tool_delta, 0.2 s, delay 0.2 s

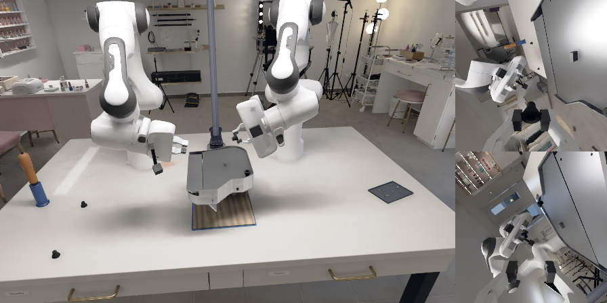R -153 415 816, 97 24 7, -24 81 53, 34. L 30 402 863, -91 40 -7, 41 88 -25, 22. Camera 695, -1 47 88, 100 2 0

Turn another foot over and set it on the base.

R519557431473513476500 L557511507451523535478
